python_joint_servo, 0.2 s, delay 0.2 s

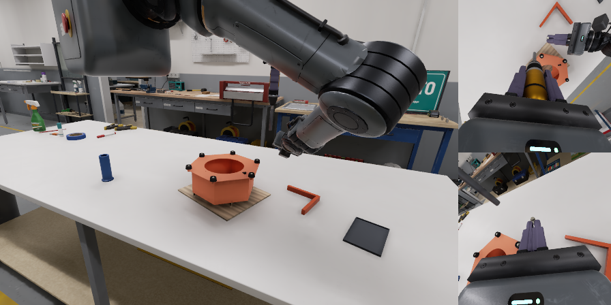R joints 34 59 -74 106 -1 -4 -105, 509 -141 953, 60 67 -43, 59 -74 -33, 3. L joints 125 -11 -129 74 -53 44 -54, 521 -67 1166, 0 0 -100, -80 -61 0, 35. Torso joints 517. Base. Camera -178 -644 1221, 61 72 -33, 77 -64 2
right.servo_j([0.598, 1.026, -1.291, 1.859, -0.013, -0.069, -1.824])
right.gripper.move(0.003)
left.servo_j([2.176, -0.196, -2.244, 1.296, -0.931, 0.773, -0.945])
left.gripper.move(0.035)
torso.move(0.517)
base.move(0.000, 0.000, 0.000)

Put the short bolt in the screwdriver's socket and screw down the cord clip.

right.servo_j([0.582, 0.919, -1.339, 1.846, 0.173, -0.052, -2.250])
right.gripper.move(0.000)
left.servo_j([2.178, -0.197, -2.243, 1.295, -0.932, 0.775, -0.945])
left.gripper.move(0.000)
